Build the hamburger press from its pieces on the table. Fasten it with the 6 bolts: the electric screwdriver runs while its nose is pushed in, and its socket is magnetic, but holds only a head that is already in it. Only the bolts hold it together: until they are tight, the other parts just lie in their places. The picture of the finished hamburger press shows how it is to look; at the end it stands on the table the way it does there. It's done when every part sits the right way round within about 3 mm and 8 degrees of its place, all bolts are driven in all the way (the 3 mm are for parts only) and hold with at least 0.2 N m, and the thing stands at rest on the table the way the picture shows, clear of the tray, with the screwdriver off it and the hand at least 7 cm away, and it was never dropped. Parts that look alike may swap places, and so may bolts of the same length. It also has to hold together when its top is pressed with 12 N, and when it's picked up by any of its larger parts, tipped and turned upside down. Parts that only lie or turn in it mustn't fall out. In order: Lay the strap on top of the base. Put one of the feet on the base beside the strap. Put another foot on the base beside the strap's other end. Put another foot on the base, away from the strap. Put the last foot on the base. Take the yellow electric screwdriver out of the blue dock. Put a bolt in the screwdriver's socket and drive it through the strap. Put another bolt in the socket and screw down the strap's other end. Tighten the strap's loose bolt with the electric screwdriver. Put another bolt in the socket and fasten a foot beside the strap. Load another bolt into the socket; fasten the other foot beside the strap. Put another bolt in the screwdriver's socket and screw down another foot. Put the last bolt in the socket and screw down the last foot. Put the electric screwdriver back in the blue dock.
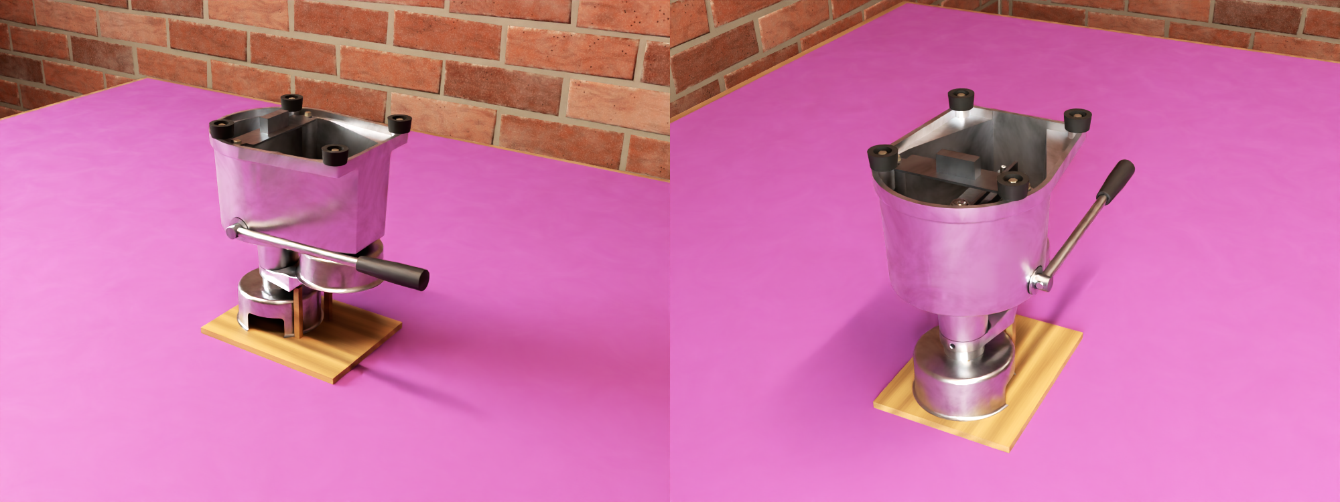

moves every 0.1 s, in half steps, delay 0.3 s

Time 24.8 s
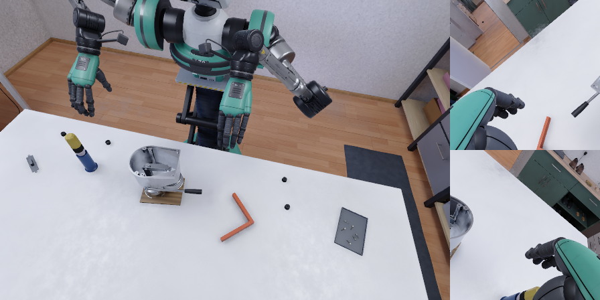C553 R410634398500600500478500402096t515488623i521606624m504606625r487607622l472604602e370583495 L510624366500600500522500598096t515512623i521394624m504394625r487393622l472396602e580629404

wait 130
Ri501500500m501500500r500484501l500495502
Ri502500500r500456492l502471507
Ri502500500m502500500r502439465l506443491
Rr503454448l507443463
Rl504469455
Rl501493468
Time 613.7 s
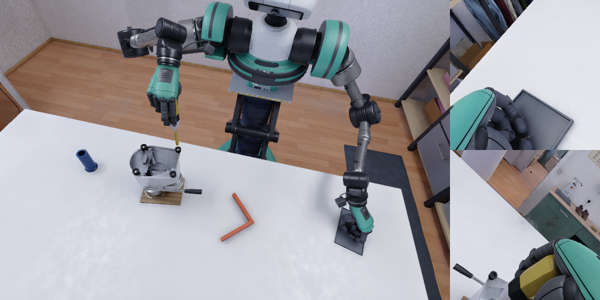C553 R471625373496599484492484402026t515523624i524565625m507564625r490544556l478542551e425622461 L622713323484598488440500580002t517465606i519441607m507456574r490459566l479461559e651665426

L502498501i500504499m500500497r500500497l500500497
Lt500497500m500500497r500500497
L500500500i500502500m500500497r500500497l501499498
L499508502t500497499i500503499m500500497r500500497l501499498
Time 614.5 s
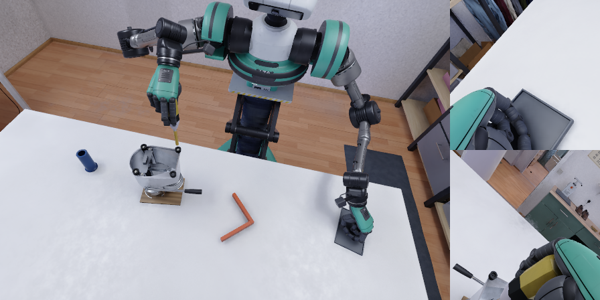C553 R471625373496599484492484402027t515523624i524565625m507564625r490544556l478542551e425622461 L622713323484598488440500580000t518459604i519446606m507456568r490460560l479460554e651665427

L499504502m500499498
Lr499499499
hold
Lr499499499
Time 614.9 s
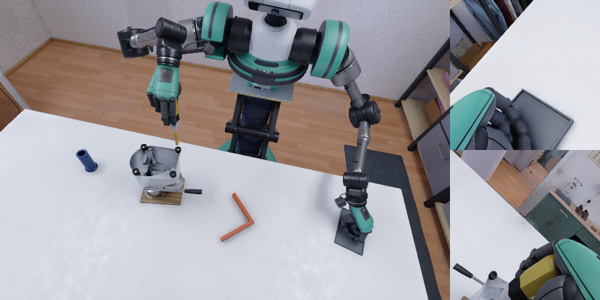C553 R471625373496599484492484402027t515523624i524565625m507564625r490544556l478542551e425622461 L622713323484598488439500580000t518459604i519446606m507456564r490459557l479459551e651665427

Rm499488495 Lt500497499r500499499
hold
hold
Rt503528491 Li501504499
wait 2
Lt500496499
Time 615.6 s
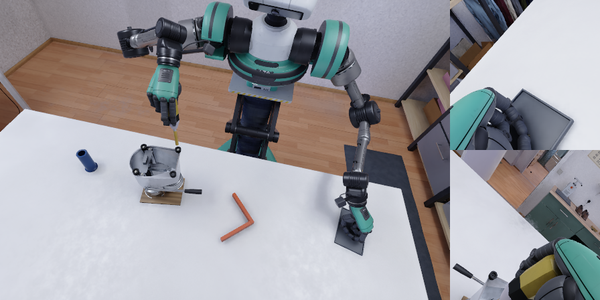C553 R471625373496599484492484402027t515523624i523565625m506564625r490544556l478542551e425622461 L622713323484598488439500580000t518459604i519446606m507455563r490457556l478458551e651665427

hold
hold
hold
R502494501 L500502500e493506502
R503486499 L501492503
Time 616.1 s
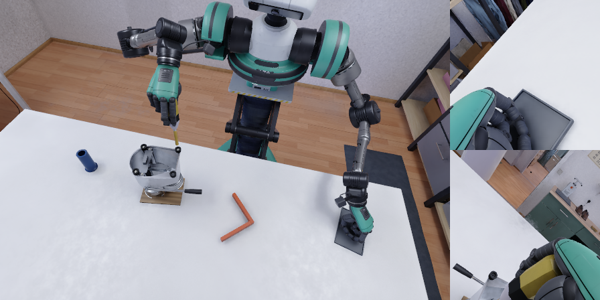C553 R471625373496599484492484402027t515523624i523565625m506564625r490544556l478542551e425622461 L622713323484598488439500580000t518459605i520446607m507455563r490457556l478458551e651665427

R508480497500498500500 L499474504501500498500t501496498i501505498
R526482493500496500500 L493452508500502496500t501495498
R547488488500492500500 L476450519497508492500
R569496482501490503500 L449472538494516483500i500505497
R584504477502486501500 L428496554493522474500
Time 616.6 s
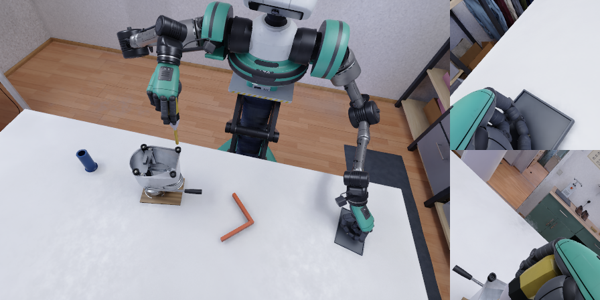C553 R471623373496599484493483402027t515523624i523565625m506564625r490544556l478542551e425622460 L622712323485598488440500580000t518459605i520446607m507455563r490457556l478458551e650665427

R592508478500486500500 L420506557492524471500t501495497
R593508480500486500500 L421510560492526471500
R595504481500486500500 L422510562492526471500e493510508
R588506483500486500500 L422510562494526472500
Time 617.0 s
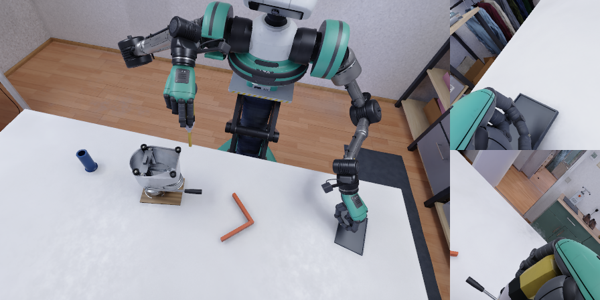C553 R482622370496599484499484401027t515523624i523565625m506564625r490544556l478542551e430623447 L615705329493599486446508584000t518459606i520446607m507455563r490457556l478458551e652665429

R569516488498490499500 L422512562493524474500
R545522494498494499500 L422512564491524473500
R520520499 L422510562492524471500
R506514500500498500500 L422506558492526471500
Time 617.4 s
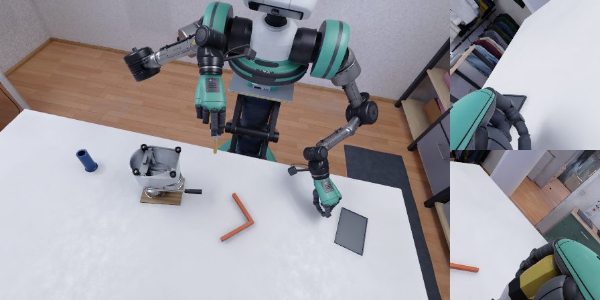C553 R502624365498599485509485402026t515523624i523565625m506564625r490544556l478542551e439624433 L600707341511597480466523591000t518459606i519446607m507455563r490457556l478458551e650668431

L424506552492526471500e466522493
Re497496503 L426504547491524473500
L429498539493524474500
R499496502 L429490535494524472500
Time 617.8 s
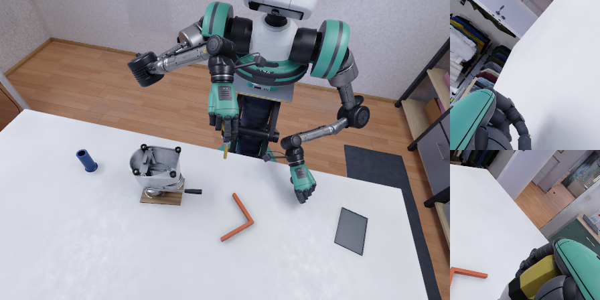C553 R510628363498599484513484402026t515523624i523565625m506564625r490544556l478542551e441626430 L584709353526592471488533594000t518459606i519446607m507455563r490457556l478458551e643673432

L432490532492524471500
L433488528492524471500
L433486523491526473500e459510478
L433482517491526473500
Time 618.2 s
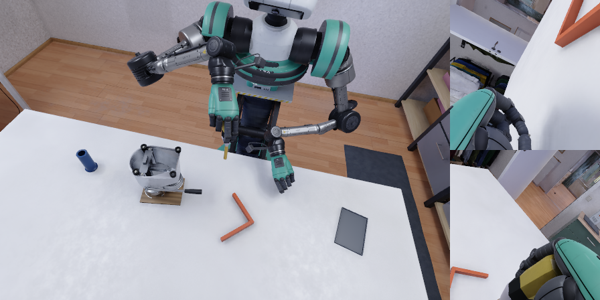C553 R510629363498599484513485402026t515523624i523565625m506564625r490544556l478542551e441626430 L569708362538583459512539591000t518459606i519446607m507455563r490457556l478458551e635677430

L437478514492526471500
L440472511492524471500
L441470509491524473500
L440466505491526473500
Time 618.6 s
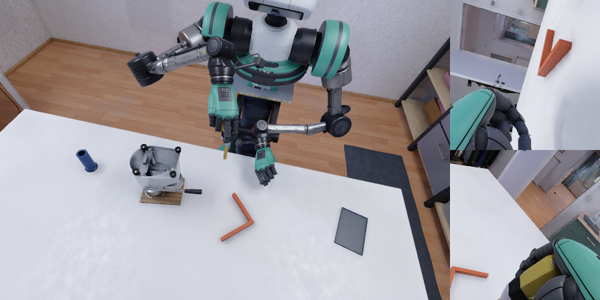C553 R510629363499599484513485402026t515523624i523565625m506564625r490544556l478542551e441626430 L553704368546570445539539583000t518459606i519446607m507455563r490457556l478458551e626680426

L442462499494526472500
L445460494492524471500e469488464
L448458491492524471500
L450456489491526473500
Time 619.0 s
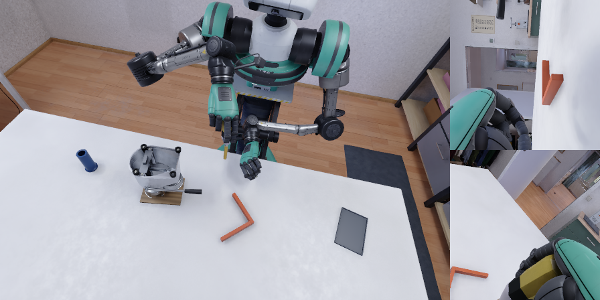C553 R510629363499599484513485402026t515523624i523565625m506564625r490544556l478542551e441626430 L541698369548556432561534572000t518459606i519446607m507455563r490457556l478458551e618680422

L449456489493526474500
L447456486491526473500
L447456488492526471500
L450456491492524471500
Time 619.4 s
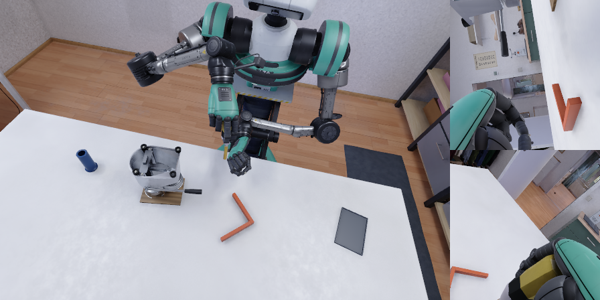C553 R510629363499599484513485402026t515523624i523565625m506564625r490544556l478542551e441626430 L529689367546541421579523557000t518459606i519446607m507455563r490457556l478458551e611678415

Rt504528491 L452456490493524474500
L457462490493522478500
L469472490496516483500
L483482494497510490500e494484483
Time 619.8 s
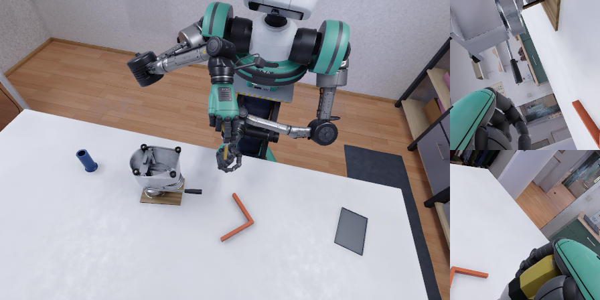C553 R510629363499599484513485402026t515523624i523565625m506564625r490544556l478542551e441626430 L518679364538527412591508541000t518459606i519446607m507455563r490457556l478458551e605674409

hold
L498498499
Rt502529491 L499500502500502500500
hold
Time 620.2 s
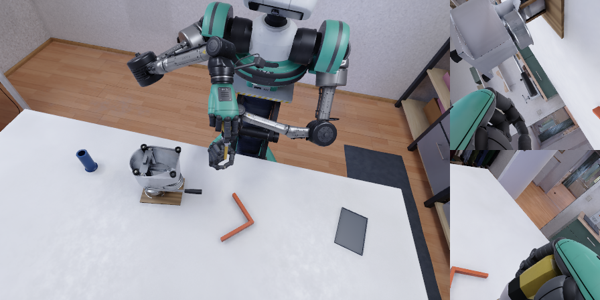C553 R510629363499599484513485402026t515523624i523565625m506564625r490544556l478542551e441626430 L511673362530519407595497530000t518459606i519446607m507455563r490457556l478458551e602670405

L502498501500500500500
hold
hold
hold
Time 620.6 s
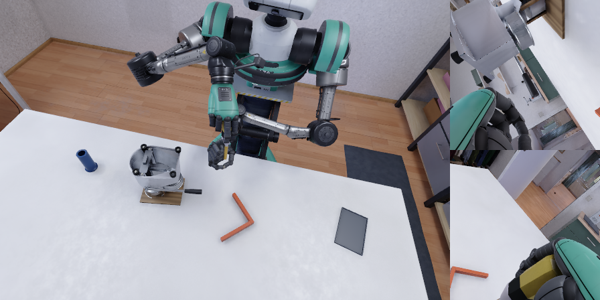C553 R510629363499599484513485402026t515523624i523565625m506564625r490544556l478542551e441626430 L510672362529519406596497529000t518459606i519446607m507455563r490457556l478458551e602670404

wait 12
R499498502500498500500
R499500502500494500500
R499504502500486500500
R500510500498478499500
R500516500499472497500
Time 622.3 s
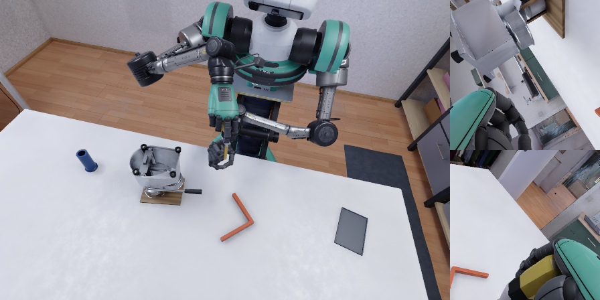C553 R510629363499599484514485402026t515523624i523565625m506564625r490544556l478542551e441626430 L511672362529519406596497529000t518459606i519446607m507455563r490457556l478458551e602670404

R500518500501468498500
R499516502501468498500
R497514501500468500500
R499510502500472500500m499489496
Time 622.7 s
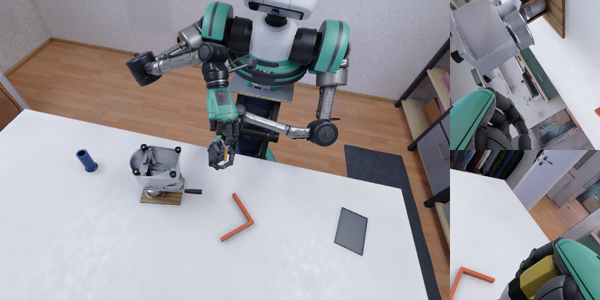C553 R510632363502599484530484406026t515523624i523565625m506564625r490544556l478542551e439629434 L511672362529519406596497529000t518459606i519446607m507455563r490457556l478458551e602670404

R499508502500480500500
R500504500499488497500
R500500500m500489495
R499498502500500500500
